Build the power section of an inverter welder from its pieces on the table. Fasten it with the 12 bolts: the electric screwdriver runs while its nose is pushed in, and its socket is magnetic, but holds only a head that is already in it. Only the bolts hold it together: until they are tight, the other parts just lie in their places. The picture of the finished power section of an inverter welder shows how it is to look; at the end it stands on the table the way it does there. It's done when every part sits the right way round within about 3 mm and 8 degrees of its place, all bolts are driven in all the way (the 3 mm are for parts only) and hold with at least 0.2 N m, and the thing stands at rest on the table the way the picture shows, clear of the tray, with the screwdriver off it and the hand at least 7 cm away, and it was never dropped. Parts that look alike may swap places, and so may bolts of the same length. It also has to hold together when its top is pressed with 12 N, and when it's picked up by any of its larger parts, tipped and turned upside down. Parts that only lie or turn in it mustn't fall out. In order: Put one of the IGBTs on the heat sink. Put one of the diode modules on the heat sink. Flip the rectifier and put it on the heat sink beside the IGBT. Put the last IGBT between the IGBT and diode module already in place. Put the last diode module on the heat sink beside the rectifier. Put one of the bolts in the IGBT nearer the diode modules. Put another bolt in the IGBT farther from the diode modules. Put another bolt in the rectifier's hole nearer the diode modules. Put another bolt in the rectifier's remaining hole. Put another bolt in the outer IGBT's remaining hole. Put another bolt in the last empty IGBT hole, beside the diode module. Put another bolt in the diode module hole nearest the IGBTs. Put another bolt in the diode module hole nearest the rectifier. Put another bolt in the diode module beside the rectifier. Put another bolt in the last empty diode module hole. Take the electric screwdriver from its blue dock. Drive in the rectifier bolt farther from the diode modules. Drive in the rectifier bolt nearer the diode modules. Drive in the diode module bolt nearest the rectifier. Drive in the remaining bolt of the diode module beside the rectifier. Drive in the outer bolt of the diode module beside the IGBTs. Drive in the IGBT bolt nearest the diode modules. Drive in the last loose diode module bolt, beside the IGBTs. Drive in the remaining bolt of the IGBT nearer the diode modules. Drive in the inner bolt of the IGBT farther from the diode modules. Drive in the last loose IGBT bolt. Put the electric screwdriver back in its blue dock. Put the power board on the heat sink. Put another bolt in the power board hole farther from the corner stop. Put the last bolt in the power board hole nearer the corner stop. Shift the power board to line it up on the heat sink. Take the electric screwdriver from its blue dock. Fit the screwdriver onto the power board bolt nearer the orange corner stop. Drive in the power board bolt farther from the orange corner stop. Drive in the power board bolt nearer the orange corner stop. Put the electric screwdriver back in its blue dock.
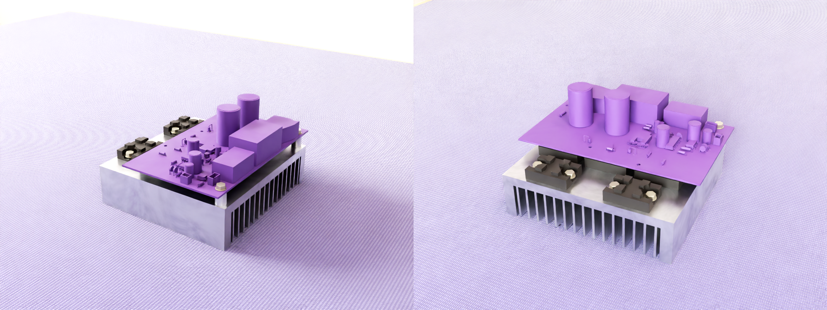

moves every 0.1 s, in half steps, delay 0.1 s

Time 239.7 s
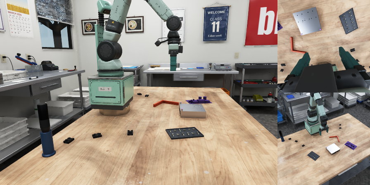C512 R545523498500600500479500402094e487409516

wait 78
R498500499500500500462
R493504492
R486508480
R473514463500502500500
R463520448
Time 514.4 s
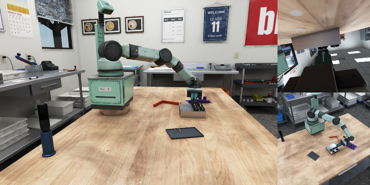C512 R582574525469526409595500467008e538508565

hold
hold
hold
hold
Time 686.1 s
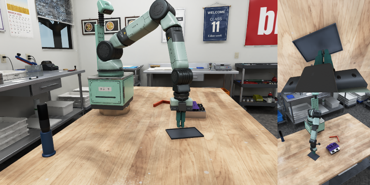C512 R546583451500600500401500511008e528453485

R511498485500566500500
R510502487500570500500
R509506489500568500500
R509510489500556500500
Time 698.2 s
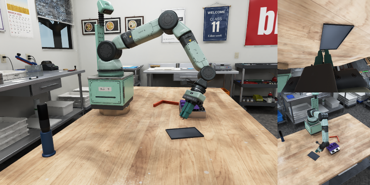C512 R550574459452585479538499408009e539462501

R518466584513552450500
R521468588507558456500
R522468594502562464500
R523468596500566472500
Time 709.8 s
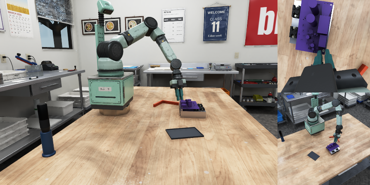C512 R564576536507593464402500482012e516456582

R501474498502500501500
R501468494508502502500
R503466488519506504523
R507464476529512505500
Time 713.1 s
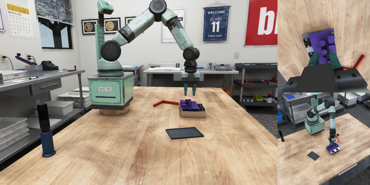C512 R571561510500600500401500516035e528439538

R502530513e514520508
R501532510
R502526508
R500522504
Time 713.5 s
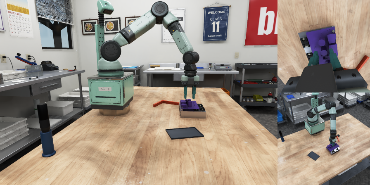C512 R572567512500600500401500516035e530443539

R501516503
R500512500
R500508500
hold
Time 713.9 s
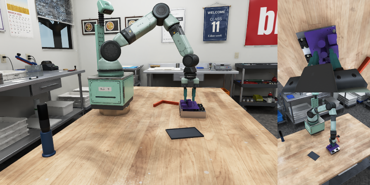C512 R572570513500600500401500516035e532445539

hold
R500500500500500500465
hold
hold
hold
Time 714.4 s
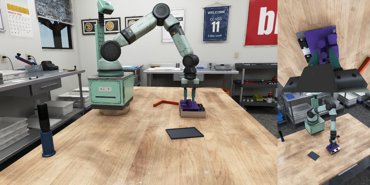C512 R572571513500600500401500516026e532445539

hold
hold
hold
hold
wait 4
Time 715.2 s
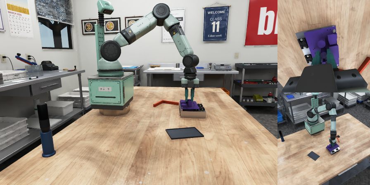C512 R572571513500600500401500516021e532445539

R500498500
R500496500502500501500
R500494500
hold
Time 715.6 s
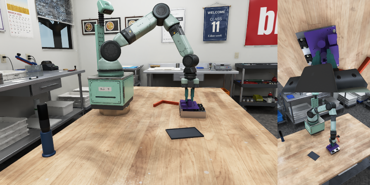C512 R572570513500600500401500516021e532445539

R503498499
R505498499
R507498495
R507500492
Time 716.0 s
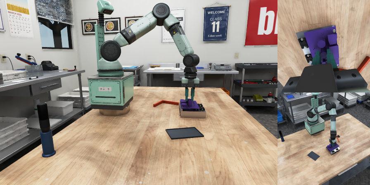C512 R572570513499600501401499516021e532445539

R505500491
R502500492
R501498494
R501498494
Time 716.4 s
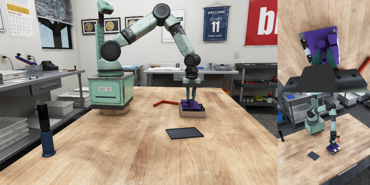C512 R573570511499600501401499516021e533446538

hold
hold
hold
hold
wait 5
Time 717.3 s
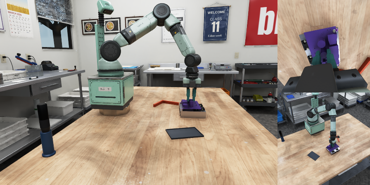C512 R573570510499600501401499516021e533446537

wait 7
R497500501499500502500
R497502501
hold
R498502499
R497502501
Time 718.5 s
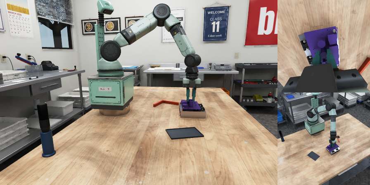C512 R573570511499600500401499516021e533446538

R499502502
hold
R500500500
hold
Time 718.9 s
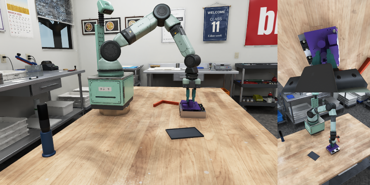C512 R573571511499600500401499516021e533446538

hold
R500500500
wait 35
R500500500500500500514
R500500500500500500509
hold
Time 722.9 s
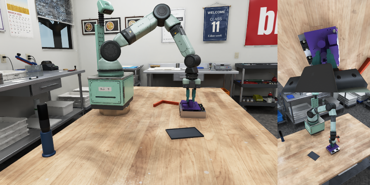C512 R573571511499600500401499516022e533446538

hold
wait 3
R500496500
R500488500
R500478500
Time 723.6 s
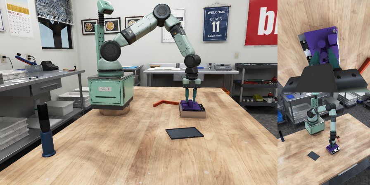C512 R573570511499600500401499516030e533446538

R498470496
R485466489
R473464480499500502526
R453468470
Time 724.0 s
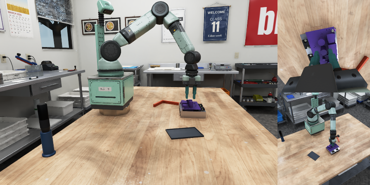C512 R572565510499600500401499516030e530442538

R435472460500498500500
R422476448
R416480442
R412482437500498500500
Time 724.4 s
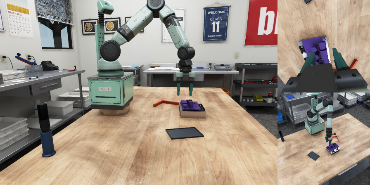C512 R562560503499600500401499515056e524434532

R415480435
R420478431500498500500
R424478428499498502500
R427480426499496502500
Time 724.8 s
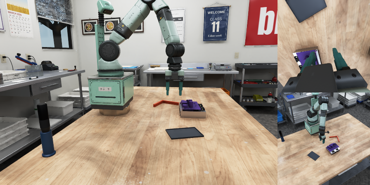C512 R543555489499600500401499514056e516426520

R427480423
R425482422
R426484425500498500500
R423484425e467490453
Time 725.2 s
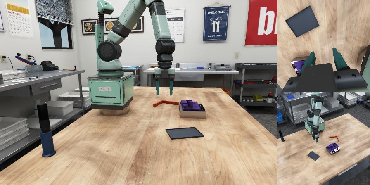C512 R528551473499600500401499512056e509421509

R422482427500498500500
R421484429
R417486431500498500500
R414486434
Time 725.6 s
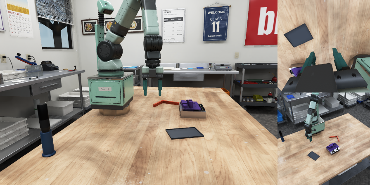C512 R512548458499600500401499511056e502419499

R408486442500498500500
R408486456
R401486464499498502500
R397488466499498502500
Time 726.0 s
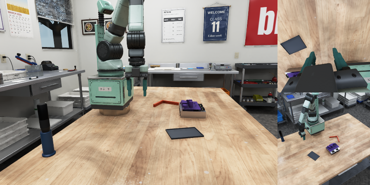C512 R494545446500600500400500509056e492418491

R396488468500496500500
R395488465
R397486462
R400488456499498502500
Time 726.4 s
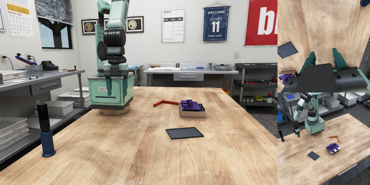C512 R472542439500600500400500507056e482416485

R401488455
R403488451500498500500
R405486448500498500500
R405486445500498500500
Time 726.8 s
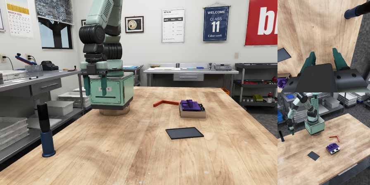C512 R452539430500600500400500506056e473418478

R408488447500498500500
R403490444500498500500
R406490443499496502500
R408492442
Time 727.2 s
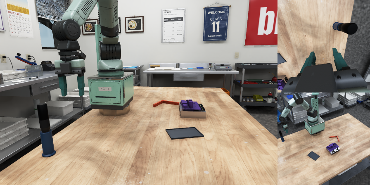C512 R433537418500600500400500504056e464422469

R417496447500498500500
R431502455
R448504466
R469508478
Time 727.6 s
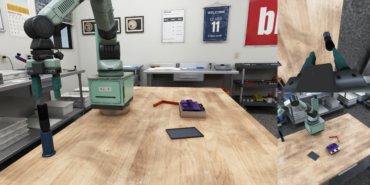C512 R418536409500600501400500503056e456429460

R484508488
hold
hold
hold
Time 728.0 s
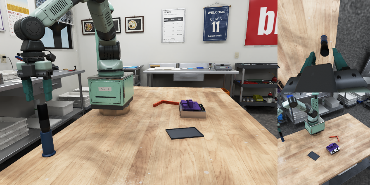C512 R412537405500600500400500502056e453432457

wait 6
R500500500500498500500
hold
hold
hold
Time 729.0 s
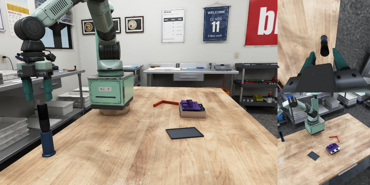C512 R412537405500600500400500502056e453432458

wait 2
R501504503
R499508509
R499516513
R497524512
R498534511
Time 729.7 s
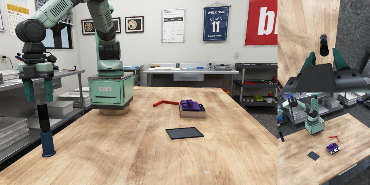C512 R412539406500600500400500502056e453432458

R500544507e499520481
R502558504
R501566498
R498566499
